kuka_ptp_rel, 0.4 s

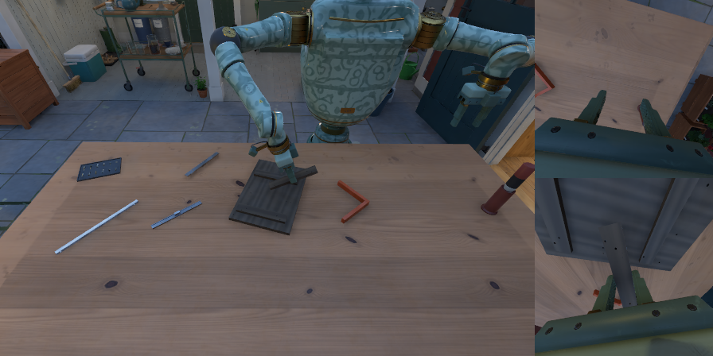R joints 106 50 -126 92 -78 54 94, 505 -253 95, 1 36 -93, -99 -12 -6, 29. L joints 87 66 -71 122 134 -124 99, 411 298 247, 0 0 -100, 0 100 0, 60. Torso joints 306. Base. Camera 1137 -340 690, -72 1 -69, 0 100 1

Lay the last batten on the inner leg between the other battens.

R: PTP_REL {A1 -2.86, A2 -1.68, A3 1.65, A4 -3.94, A5 -20.37, A6 11.15, A7 24.79}
R: GRIP(19.0)
L: PTP_REL {A1 -0.82, A2 0.00, A3 0.05, A4 -0.01, A5 -0.85, A6 0.53, A7 -0.42}
SET_torso({t1 3.7})
